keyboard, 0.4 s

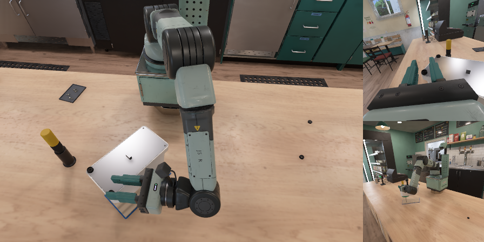R -162 523 207, -99 7 11, 11 0 99, 31. Camera 756, 1 78 63, 100 -1 0

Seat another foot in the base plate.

> d77 r11 w28 k1 e2 l8 x1
